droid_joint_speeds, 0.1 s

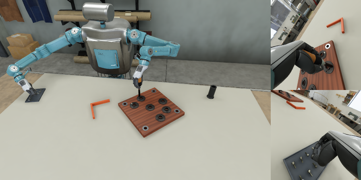R joints 68 59 -47 58 112 -75 -50, 572 -424 779, -16 27 -95, 75 65 6, 0, tips 18 40 106, 19 54 107, 7 45 64. L joints 55 76 -29 125 70 -73 22, 503 330 890, 3 7 -100, -94 35 0, 21, tips 15 -22 124, 25 -59 126, 6 -57 126. Torso joints 166. Base. Camera 1351 481 1550, -76 -16 -63, -18 98 -3

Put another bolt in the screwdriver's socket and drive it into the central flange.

[-0.02, 0.04, 0.01, 0.09, 0.01, 0.02, 0.06, 1.00, 0.000, 0.000, 0.000, 0.000, 0.000, 0.000, 0.000, 0.000, 0.000, 0.02, 0.00, 0.01, 0.00, 0.02, -0.02, -0.01, 0.94, 0.000, 0.000, 0.000, 0.000, 0.000, 0.000, 0.000, 0.000, 0.000, 0.000, 0.000, 0.000, 0.00]
